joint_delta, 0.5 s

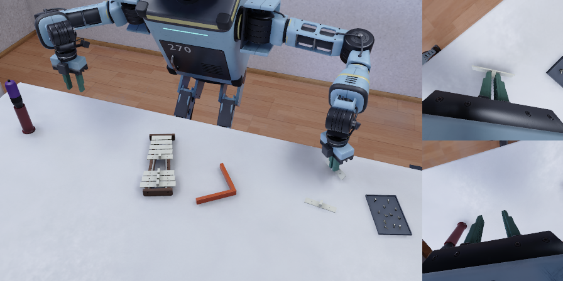R joints 97 66 -54 123 -90 107 53, 421 -330 172, 0 0 -100, 0 100 0, 40. L joints 128 91 -115 98 81 -80 -39, 368 602 30, -10 11 -99, 74 67 0, 7. Torso joints 363. Base. Camera 1373 517 965, -70 -25 -67, -33 94 0

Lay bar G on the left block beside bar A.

R504499502500503504501500 L537597486461663619320493 T497
